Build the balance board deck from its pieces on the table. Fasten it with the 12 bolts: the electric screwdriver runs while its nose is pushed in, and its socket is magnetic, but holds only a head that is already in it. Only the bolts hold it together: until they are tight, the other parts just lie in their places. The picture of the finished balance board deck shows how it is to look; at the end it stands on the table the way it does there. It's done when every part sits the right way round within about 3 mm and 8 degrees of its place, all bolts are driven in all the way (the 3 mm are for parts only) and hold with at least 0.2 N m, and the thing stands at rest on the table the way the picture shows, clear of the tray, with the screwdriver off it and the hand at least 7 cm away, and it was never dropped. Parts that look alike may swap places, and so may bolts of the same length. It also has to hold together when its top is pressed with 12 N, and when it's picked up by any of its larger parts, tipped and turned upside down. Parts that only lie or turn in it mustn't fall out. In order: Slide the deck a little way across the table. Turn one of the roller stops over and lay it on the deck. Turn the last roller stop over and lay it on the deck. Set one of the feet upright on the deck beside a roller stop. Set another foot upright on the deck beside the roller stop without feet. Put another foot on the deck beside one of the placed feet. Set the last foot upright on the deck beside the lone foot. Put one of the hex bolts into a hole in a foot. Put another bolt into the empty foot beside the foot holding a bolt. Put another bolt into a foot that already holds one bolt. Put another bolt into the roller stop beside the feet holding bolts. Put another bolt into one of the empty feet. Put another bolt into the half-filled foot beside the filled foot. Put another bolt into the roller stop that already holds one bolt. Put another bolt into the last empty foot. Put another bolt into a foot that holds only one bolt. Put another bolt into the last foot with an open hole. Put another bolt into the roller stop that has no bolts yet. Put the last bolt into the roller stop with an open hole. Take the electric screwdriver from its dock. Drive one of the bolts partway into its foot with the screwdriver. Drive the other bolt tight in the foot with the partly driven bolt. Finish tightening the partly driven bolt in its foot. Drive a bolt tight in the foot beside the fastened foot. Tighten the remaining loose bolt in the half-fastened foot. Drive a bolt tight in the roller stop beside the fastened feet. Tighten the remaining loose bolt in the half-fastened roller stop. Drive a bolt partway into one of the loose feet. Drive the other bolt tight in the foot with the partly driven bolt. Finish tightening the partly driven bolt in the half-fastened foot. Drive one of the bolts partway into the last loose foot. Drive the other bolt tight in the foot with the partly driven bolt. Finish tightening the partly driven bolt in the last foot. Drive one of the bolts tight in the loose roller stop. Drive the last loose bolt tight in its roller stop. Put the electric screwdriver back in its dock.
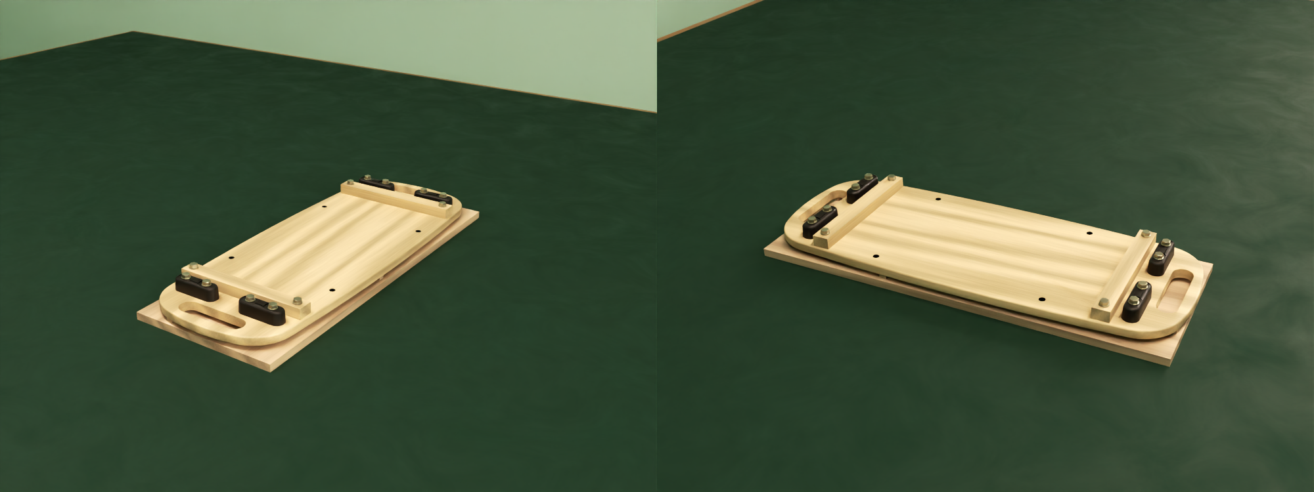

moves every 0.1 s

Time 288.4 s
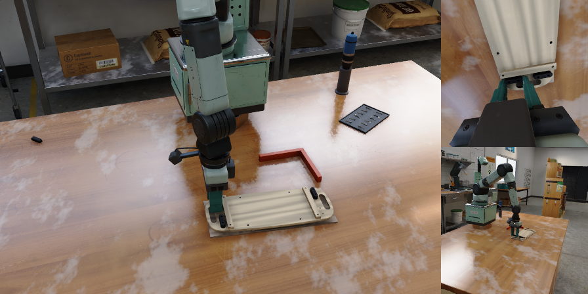C537 R500689449500600500515500401041e489553475

hold
hold
hold
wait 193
R500498500
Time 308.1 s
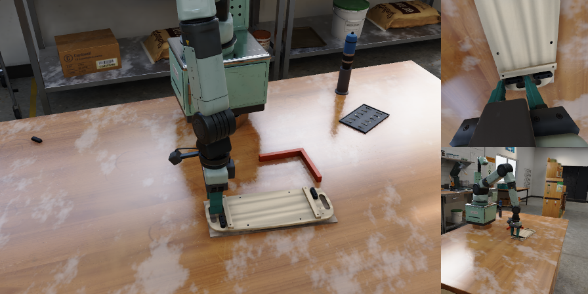C537 R500689449500600500515500401043e489554475

R500496500
R498492501500501500500
R494489503500503500507
R486486506500506500500
